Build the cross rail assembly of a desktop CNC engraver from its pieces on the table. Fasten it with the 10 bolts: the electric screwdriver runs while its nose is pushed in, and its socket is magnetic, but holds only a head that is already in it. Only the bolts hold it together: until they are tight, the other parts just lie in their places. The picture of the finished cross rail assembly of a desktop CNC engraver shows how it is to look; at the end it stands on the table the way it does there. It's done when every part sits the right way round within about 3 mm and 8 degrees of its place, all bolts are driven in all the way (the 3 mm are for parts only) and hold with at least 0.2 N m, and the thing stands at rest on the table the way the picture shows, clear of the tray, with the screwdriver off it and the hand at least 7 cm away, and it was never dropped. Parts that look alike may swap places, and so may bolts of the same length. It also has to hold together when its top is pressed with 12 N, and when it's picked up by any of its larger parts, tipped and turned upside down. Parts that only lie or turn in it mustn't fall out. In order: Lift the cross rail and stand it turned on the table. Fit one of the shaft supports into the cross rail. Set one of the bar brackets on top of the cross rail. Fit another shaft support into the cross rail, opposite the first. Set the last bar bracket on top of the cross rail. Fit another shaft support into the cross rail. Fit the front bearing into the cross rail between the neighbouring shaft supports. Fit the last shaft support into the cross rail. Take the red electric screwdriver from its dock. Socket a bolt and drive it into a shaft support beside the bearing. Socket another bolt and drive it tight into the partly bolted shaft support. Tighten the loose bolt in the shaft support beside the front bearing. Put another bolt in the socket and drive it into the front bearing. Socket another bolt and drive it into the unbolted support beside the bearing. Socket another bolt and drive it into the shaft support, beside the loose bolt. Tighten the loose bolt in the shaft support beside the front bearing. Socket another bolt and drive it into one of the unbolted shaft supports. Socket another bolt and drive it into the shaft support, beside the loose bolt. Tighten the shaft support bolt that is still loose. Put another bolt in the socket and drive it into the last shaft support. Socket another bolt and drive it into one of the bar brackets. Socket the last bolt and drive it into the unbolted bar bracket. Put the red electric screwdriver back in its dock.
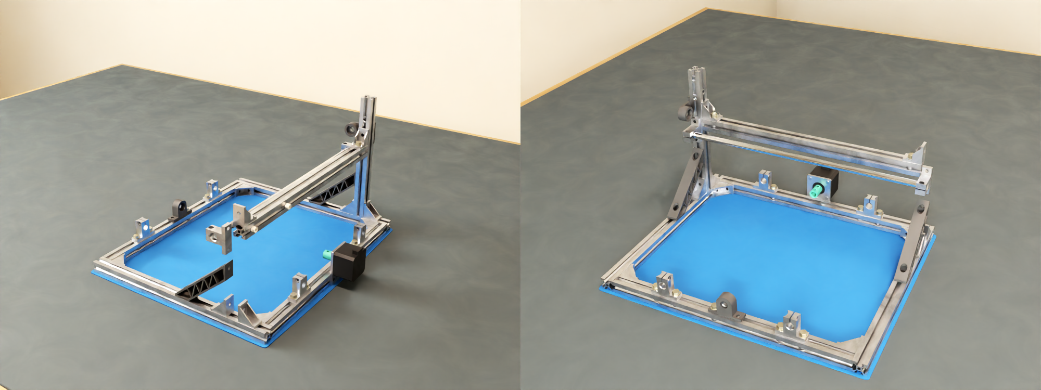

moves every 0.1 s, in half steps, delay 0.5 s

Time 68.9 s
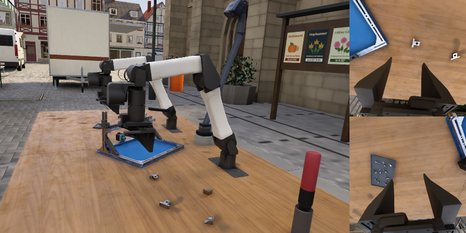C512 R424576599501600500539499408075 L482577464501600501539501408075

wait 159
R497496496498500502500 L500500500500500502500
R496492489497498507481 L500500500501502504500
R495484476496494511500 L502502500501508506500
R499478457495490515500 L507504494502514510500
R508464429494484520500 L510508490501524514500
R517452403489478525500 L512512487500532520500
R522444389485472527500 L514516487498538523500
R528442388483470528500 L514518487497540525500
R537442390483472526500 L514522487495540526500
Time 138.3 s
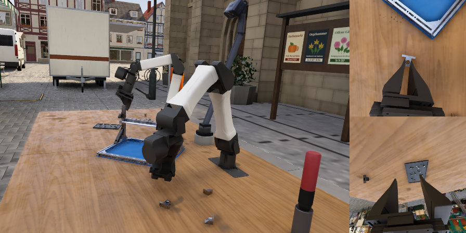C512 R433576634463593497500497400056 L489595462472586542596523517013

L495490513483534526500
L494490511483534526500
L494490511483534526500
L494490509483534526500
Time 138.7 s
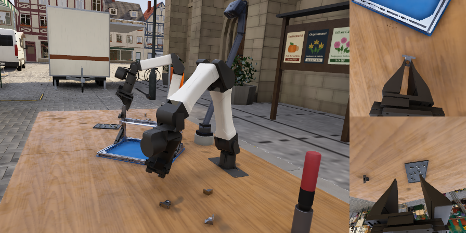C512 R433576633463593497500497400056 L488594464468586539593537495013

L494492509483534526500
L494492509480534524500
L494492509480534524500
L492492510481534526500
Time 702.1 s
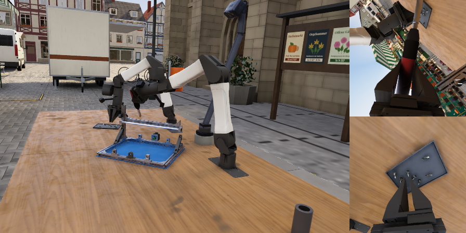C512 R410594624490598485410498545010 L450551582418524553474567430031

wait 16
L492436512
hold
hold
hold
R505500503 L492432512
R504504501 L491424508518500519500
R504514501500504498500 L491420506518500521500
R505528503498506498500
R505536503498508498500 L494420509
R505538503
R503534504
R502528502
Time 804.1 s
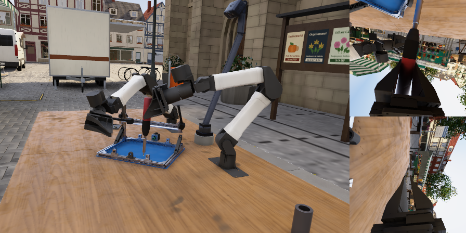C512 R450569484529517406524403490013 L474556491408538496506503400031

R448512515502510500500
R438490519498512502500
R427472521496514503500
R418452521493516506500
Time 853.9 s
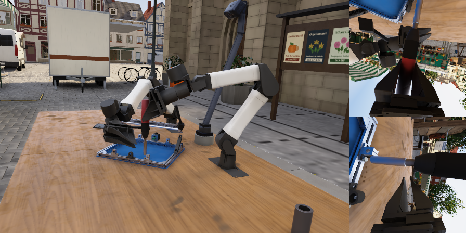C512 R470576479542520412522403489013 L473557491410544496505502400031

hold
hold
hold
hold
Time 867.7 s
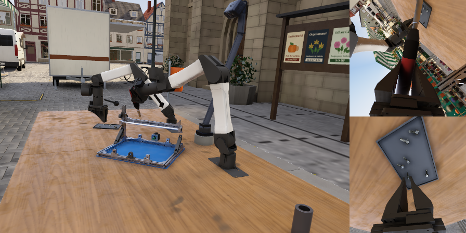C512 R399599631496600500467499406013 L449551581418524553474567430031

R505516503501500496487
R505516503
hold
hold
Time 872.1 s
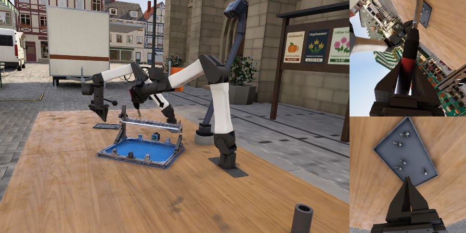C512 R400596629496600499448497415002 L449551581418524553474567430031

R495494497498548502500
R494494499498548502500
R494494499498546502500
R494496501498546502500
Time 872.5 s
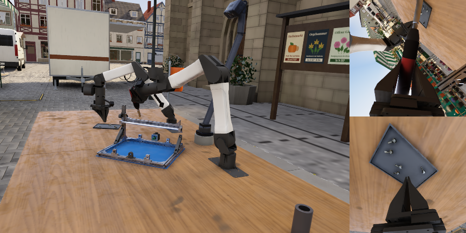C512 R400596628497600499427497431002 L449551581418524553474567430031

R495498503498544502500
R493500504498538502500
R495510503498530502500
R498520502498520500500
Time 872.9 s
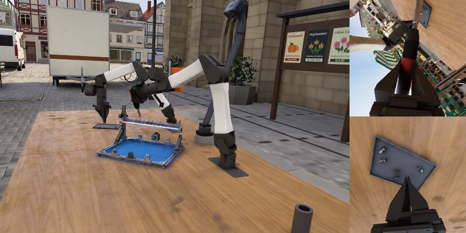C512 R400597627497600499411497454002 L449551581418524553474567430031

R500524502500512498500
R500516502
hold
hold
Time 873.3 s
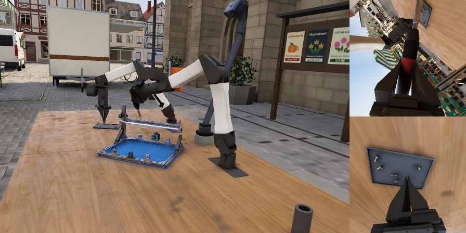C512 R399598627497600499403497476002 L449551581418524553474567430031

hold
hold
hold
hold
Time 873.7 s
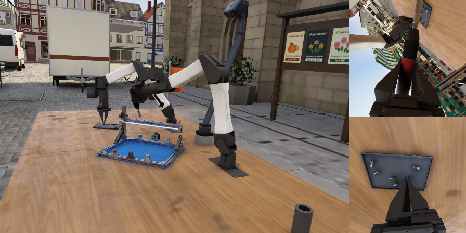C512 R399600627497600499402497482002 L449551581418524553474567430031

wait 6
R502506502500500498500
R502506502500500500500
R500508502
R501512504502498500500
R500512502
hold
hold
hold
R502510500500500500500
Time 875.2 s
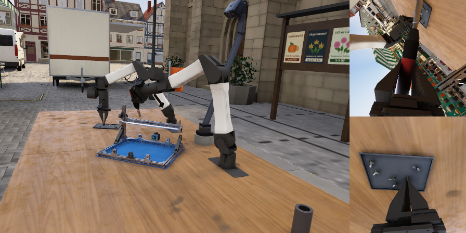C512 R398601627497600499402497482002 L449551581418524553474567430031

R502508500500500500514
R500506500500500500512
R500504500
hold
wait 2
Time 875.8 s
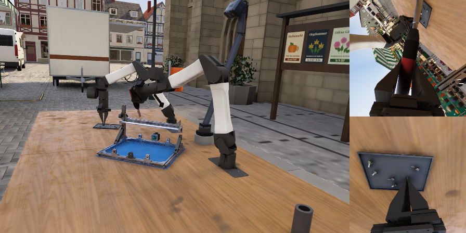C512 R398601627496600499402496481012 L449551581418524553474567430031

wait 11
R500502500
R496498499
R494490499500500502500
R492478502
R494468501501500504500
R496462499501498504500
R498460498501494504503
R497462496501490506500
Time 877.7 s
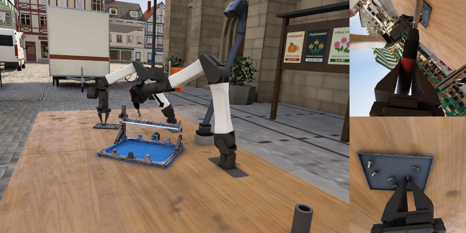C512 R398601627496600499402496481014 L449551581418524553474567430031

R501468496501486504500
R511480492500480502496
R514486491500472502500
R514490491501464504500
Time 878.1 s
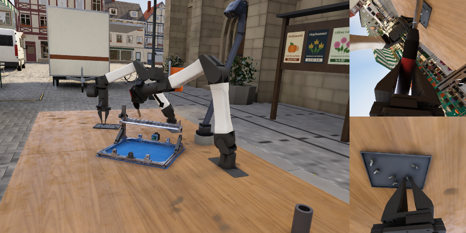C512 R398598626497600499402497480014 L449551581418524553474567430031

R517492493503458504500
R519494492502456502500
R519494494502454502500
R520494496502454502500
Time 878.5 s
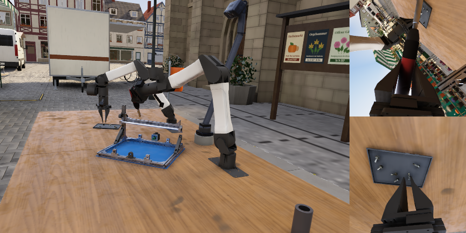C512 R400596626496600499405496471013 L449551581418524553474567430031

R518494498502454502500
R516494501502454502500
R516492501502454502500
R516492501502454502500
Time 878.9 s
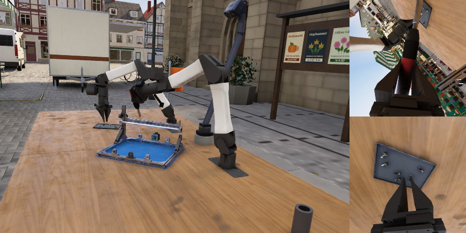C512 R402596625496600499415496448013 L449551581418524553474567430031

R516492501502454502500
R517494503502454502500
R515494505502454502500
R513494505502454502500
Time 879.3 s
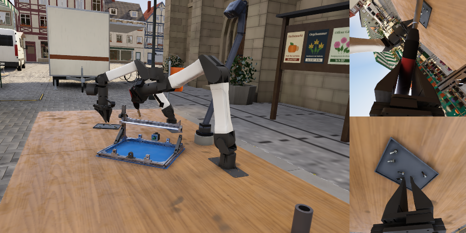C512 R405596625496600499432497427013 L449551581418524553474567430031

R511492504503454504500
R509492504503454504500
R507492505503454504500
R505494505502454502500
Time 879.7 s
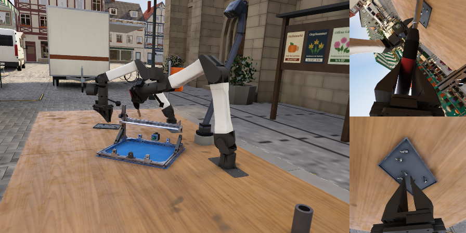C512 R407596626496600499453498412013 L449551581418524553474567430031

R503494505502454502500
R504494507503454504500
R502494508503452504500
R501494506502452502500
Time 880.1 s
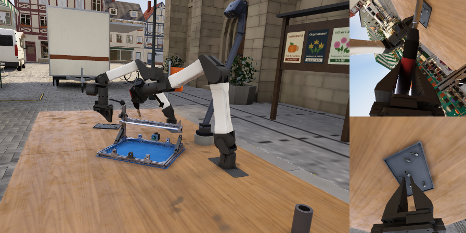C512 R409595627496600499478498402013 L449551581418524553474567430031

R501494506502454502500
R499494506502454502500
R499494504502454502500
R499492504502454502500
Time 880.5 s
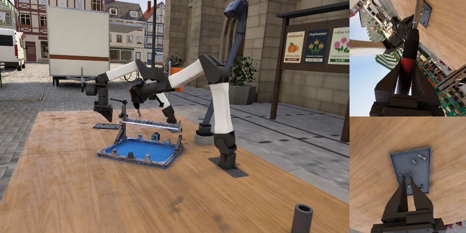C512 R409595628496600499505499400013 L449551581418524553474567430031

R498492502502454502500
R496494503502454502500
R496494503502454502500
R496492503502454502500
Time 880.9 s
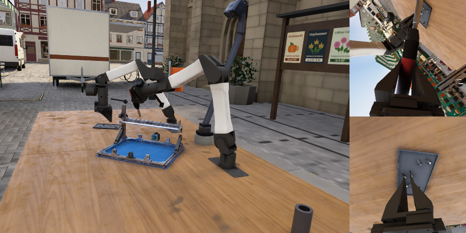C512 R409596629496600499531500405013 L449551581418524553474567430031

R496492503502452502500
R496492499502452502500
R496494499502454502500
R491494498502454502500
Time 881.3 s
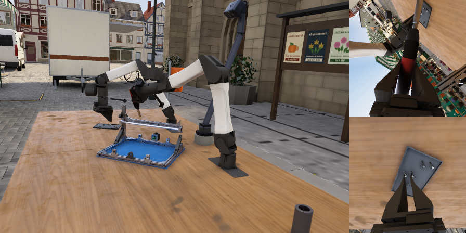C512 R408595629496600499555501416013 L449551581418524553474567430031

R491494498503454504500
R489494498503454504500
R489494498502454502500
R487494497502454502500
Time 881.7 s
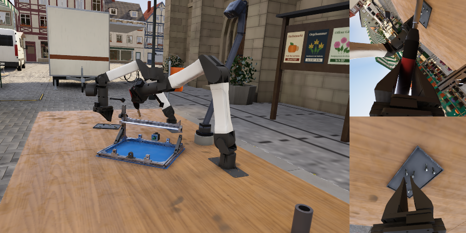C512 R407595630497600499575502434013 L449551581418524553474567430031

R487494495502454502500
R486494493503454504500
R488492492503454504500
R488492492502454502500
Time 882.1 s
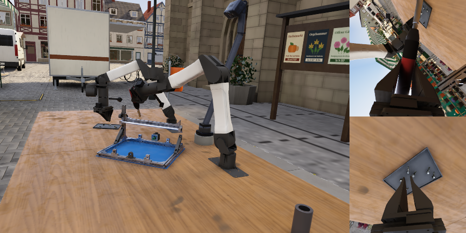C512 R406595629497600499590503456013 L449551581418524553474567430031

R488492492502454502500
R486492491502454502500
R488492490502458502500
R492492489502464502500
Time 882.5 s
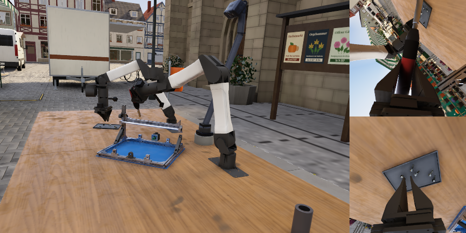C512 R403595628497600499598503481013 L449551581418524553474567430031

R494492493502474502500
R499492496500484502500
hold
R502492498
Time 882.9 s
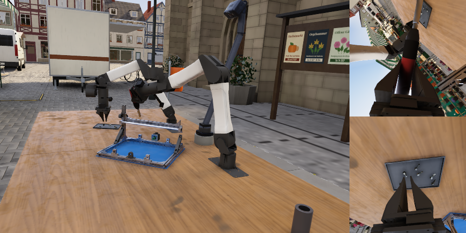C512 R401595627497600499600503507013 L449551581418524553474567430031

hold
hold
hold
hold
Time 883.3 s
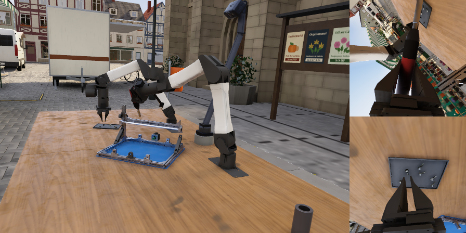C512 R400595626497600499598503518013 L449551581418524553474567430031

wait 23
R502498500500498500500
R504510499500498498500
R504520497501496496500
R504530497
R504536499502496498500
R505540497502496498500
R505540497
R502534498501496496500
R500526500
